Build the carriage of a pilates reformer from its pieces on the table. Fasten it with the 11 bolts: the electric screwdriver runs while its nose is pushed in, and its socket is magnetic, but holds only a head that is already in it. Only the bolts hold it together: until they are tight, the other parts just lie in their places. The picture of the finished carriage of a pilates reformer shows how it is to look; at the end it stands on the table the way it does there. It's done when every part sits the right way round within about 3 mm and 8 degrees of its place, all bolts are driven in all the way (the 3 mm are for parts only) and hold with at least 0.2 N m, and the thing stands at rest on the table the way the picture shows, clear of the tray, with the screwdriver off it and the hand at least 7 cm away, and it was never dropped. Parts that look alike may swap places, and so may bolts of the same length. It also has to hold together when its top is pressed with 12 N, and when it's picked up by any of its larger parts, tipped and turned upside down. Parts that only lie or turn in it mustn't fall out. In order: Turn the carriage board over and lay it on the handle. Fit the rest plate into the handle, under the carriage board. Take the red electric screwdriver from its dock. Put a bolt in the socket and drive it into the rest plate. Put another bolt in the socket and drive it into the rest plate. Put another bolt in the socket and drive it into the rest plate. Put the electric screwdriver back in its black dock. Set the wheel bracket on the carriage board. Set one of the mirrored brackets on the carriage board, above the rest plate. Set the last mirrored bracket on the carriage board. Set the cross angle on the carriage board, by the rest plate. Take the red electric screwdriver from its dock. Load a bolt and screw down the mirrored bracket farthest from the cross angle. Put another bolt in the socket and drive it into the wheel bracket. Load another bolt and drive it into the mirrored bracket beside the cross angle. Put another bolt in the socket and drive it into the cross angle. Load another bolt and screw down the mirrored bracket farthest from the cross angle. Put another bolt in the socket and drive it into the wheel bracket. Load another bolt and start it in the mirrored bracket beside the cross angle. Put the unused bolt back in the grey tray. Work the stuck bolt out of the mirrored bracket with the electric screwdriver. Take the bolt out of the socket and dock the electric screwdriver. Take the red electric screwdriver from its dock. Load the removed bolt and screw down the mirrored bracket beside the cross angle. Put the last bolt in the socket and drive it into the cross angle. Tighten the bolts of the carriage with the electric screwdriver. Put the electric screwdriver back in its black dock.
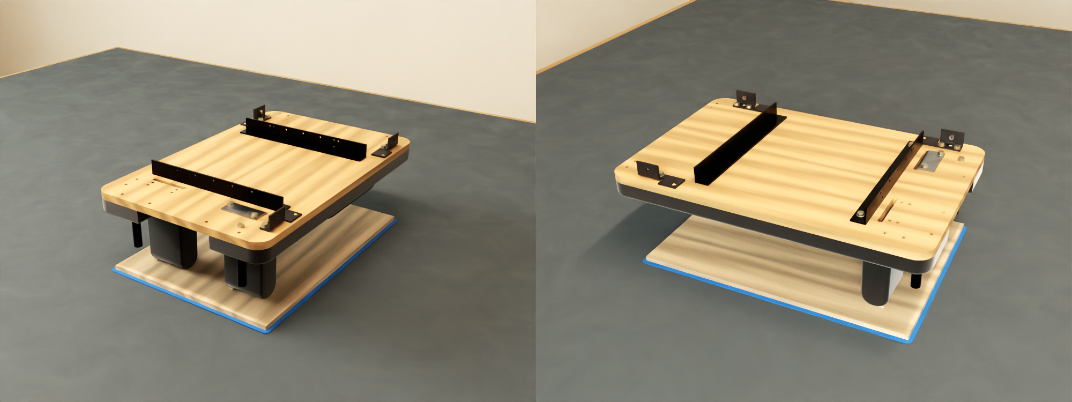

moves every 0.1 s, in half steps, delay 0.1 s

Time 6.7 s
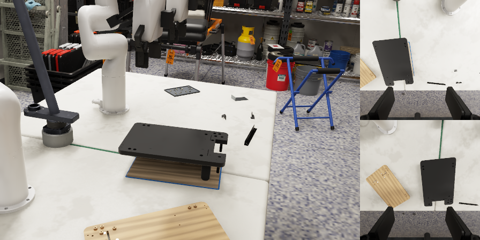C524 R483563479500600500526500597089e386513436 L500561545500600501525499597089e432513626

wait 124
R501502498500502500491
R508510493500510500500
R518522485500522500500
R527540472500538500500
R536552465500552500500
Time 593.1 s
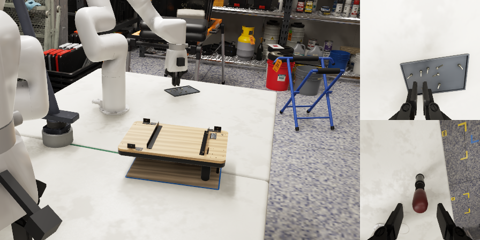C524 R445591340500600500449500414062e402513436 L501641675502600497591500542010e422520643

L501506498
R500500500500500500500
hold
hold
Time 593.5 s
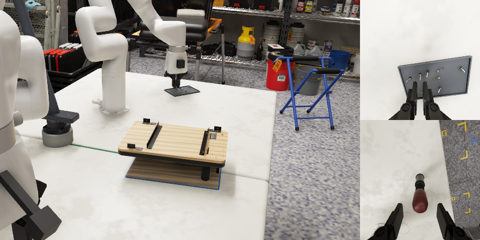C524 R446591340500600500449500414062e402513436 L501643675502600497591499542010e422520643

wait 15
R500504500
R500514500
R499526502
R499540502
R499548502
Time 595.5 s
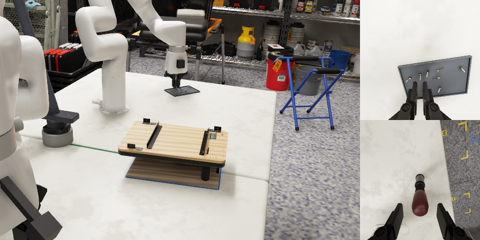C524 R445595340500600500449500414062e403513435 L501643675502600497591499542010e422520643

R499554502
R500548500
R502538501
R501526503
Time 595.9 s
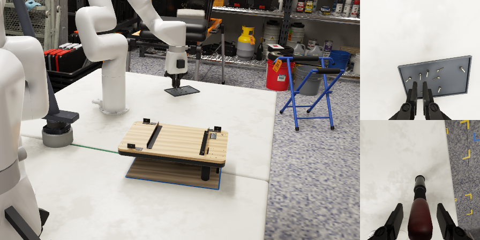C524 R445605340499600501449500414062e404514433 L501643675502600497591499542010e422520643

R499512502
hold
hold
R500498500500500500460
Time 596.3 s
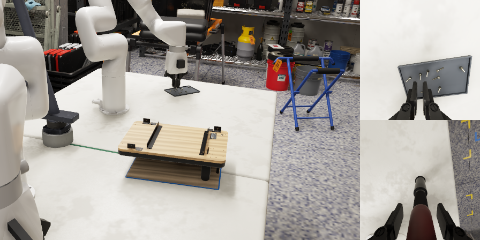C524 R445608340500600500449500414062e404514433 L501643675502600497591499542010e422520643

R502500501500500500460
R503500499500500500460
hold
R500500500500500500460
R500500500500500500460
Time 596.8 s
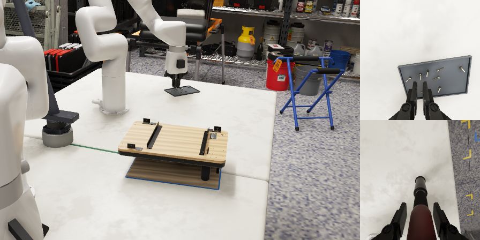C524 R445608340500600500449500414036e404514433 L501643675502600497591499542010e422520643

R500500500500500500463
hold
hold
hold
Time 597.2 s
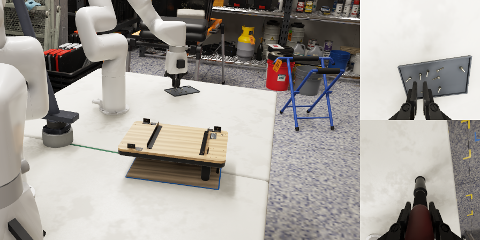C524 R445607340499600500449500414034e404514433 L501643675502600497591499542010e422520643

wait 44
L500502500
L498506499
L498512499
L499518497500502500500
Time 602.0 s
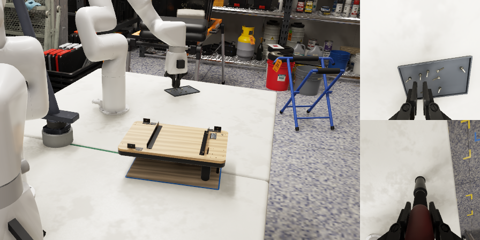C524 R445607340499600500449500414034e404514433 L501644675502600497591499542010e423520644

L500520500
L500520500500502500500
L502516501
L503510499
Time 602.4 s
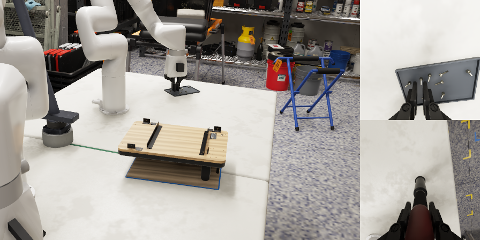C524 R445607340500600500449500414034e404514433 L501648674502600497591499541010e426521646

L499508497
hold
L498506496500500500490
hold
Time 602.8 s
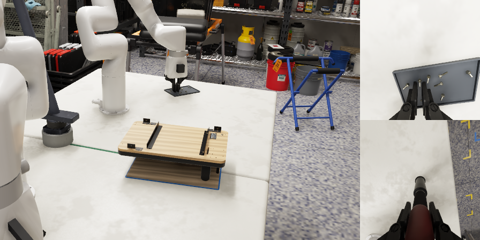C524 R445607340499600500449500414034e404514433 L501648675502600498591499541009e426521646

hold
hold
hold
hold
